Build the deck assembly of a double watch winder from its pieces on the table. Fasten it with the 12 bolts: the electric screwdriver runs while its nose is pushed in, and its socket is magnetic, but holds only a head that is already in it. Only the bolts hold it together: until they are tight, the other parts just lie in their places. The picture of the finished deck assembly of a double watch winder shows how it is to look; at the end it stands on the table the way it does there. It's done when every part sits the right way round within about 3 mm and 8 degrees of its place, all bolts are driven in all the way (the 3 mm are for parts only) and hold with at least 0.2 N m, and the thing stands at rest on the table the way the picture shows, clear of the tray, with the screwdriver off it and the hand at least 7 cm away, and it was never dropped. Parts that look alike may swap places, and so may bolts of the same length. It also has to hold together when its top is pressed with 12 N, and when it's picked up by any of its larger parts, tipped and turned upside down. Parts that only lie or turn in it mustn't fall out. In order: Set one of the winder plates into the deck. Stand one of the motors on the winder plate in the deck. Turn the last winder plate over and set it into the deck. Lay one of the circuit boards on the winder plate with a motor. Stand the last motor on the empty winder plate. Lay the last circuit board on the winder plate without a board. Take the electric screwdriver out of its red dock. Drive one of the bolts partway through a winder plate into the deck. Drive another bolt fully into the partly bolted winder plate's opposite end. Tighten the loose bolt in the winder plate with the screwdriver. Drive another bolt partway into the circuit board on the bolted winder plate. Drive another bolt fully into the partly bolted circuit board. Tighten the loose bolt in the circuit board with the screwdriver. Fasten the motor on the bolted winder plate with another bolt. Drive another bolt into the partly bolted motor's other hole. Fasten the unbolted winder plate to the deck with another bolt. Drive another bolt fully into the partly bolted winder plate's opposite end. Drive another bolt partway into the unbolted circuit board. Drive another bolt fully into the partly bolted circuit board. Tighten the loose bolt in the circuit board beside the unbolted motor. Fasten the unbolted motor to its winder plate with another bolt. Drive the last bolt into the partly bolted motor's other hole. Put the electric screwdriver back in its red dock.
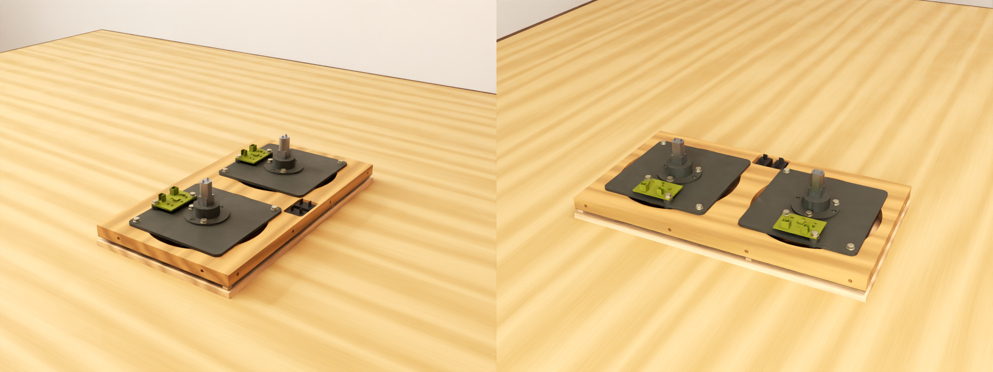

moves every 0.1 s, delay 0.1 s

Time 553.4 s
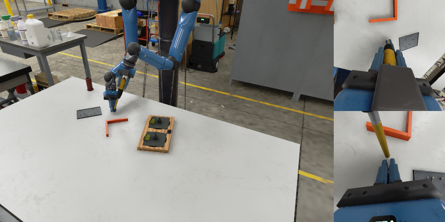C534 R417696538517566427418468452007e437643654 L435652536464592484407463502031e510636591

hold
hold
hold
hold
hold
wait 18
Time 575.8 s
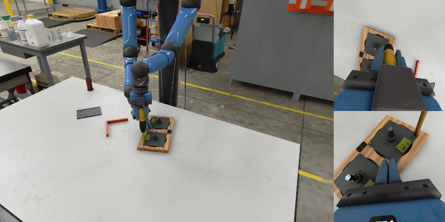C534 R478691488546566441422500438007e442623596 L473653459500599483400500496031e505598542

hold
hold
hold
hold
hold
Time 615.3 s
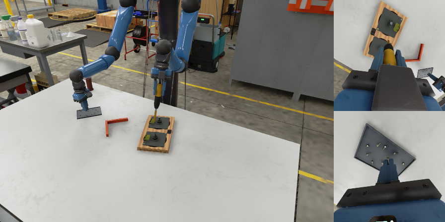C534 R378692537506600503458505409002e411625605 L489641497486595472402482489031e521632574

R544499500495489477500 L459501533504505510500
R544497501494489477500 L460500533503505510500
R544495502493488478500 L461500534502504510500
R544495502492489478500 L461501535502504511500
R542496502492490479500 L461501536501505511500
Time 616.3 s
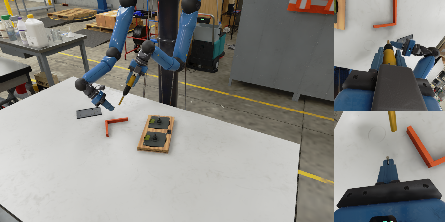C534 R418692538569572498498500400002e412626607 L447645532451586484413451501031e519638593

L493511501
L495508501
L496505501
L497504501
L498503501
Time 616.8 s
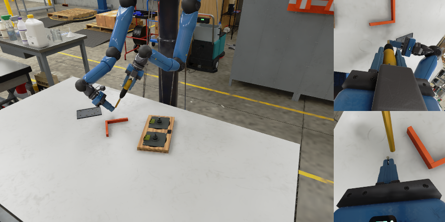C534 R418692538570572499498500400002e412626606 L442651533450585484414450502031e519639595

L499502500
L499501500
hold
L500500501
hold
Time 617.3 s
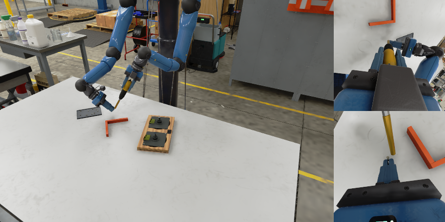C534 R418692538570572499498500400002e412626606 L442653533450585484414450502031e519639595

hold
hold
hold
L500498500
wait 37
L500499505
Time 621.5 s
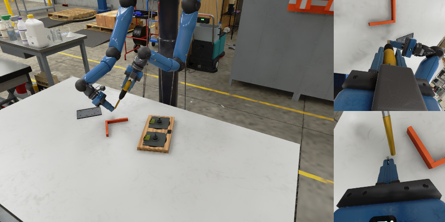C534 R418692538570572499498500400002e412626606 L441653533450585484414450502031e519639595

L500499511
L500500511
L499500506
L498501502501500501500
L499502500
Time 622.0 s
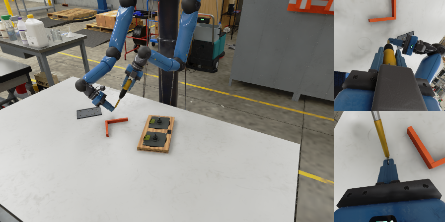C534 R418692538570572499498500400002e412626606 L441653536450585484414450502031e520640597

L500501500
L500501502
hold
L502501501
L501501498
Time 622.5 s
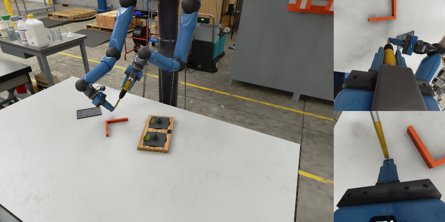C534 R418693538569572499498500400002e412626607 L441654537450585484414449501031e520640597

L500501496
L498499497
L497498500
L497499502
L499499503
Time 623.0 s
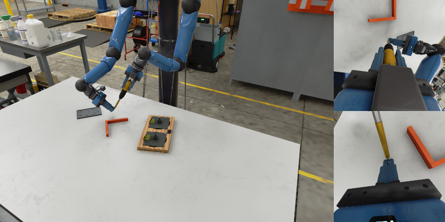C534 R418692538570572499498500400002e412626606 L441654536450585485414449501031e520639597

L500499503
L501500501
R501499500497505500500
R501499500493511500500 L500500500
R501499501491515500500 L499500501
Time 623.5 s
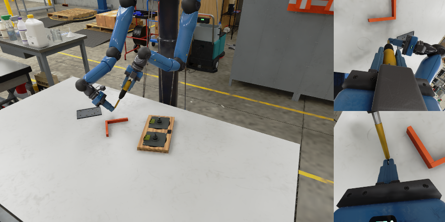C534 R418692538569572496495498400002e413628609 L441654536450585484414449501031e520640597

R500498501490516499500 L498499502
R501498501490517499500
R501499500491517500500
R501499499491516500500
R501499499490516499500
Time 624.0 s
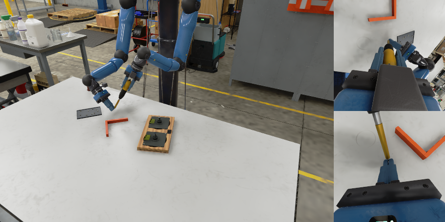C534 R418692538562569463466481408001e421638628 L440654536450585485413450501031e520639597

R501499500490516499500
R501498500490516500500
R501498500490517500500
R501499500490517500500 L500500501
R500499500490516500500
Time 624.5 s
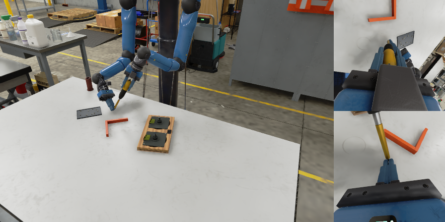C534 R418692538546559434440466428001e431642645 L440654536450585484413450501031e520639597

R500500499490516500500
R501500499489516500500
R501500500490516500500 L500499501
R501499500490516500500
R501499500490516500500
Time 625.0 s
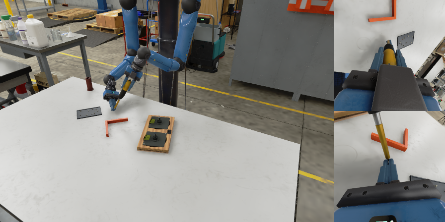C534 R418692538519543412420454460001e439642660 L440654536450585484414450501031e520639597

R500500501493512500500
R500500501497505500500
L500500501
hold
hold
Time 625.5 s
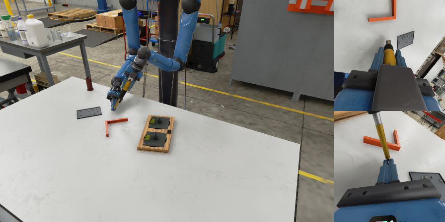C534 R418692538506535407416452476002e440642663 L441654536450585484414449501031e520640597

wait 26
R500499500500500500514
R500500500500500500507
hold
hold
hold
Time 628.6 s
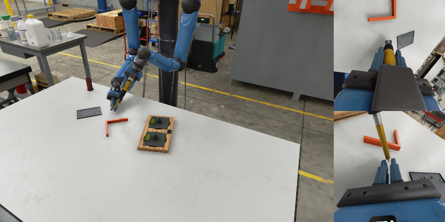C534 R418692538506536407416452476016e440642663 L440654537450585485414449501031e520640597

hold
hold
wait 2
R500500500
R499501500
R498503501
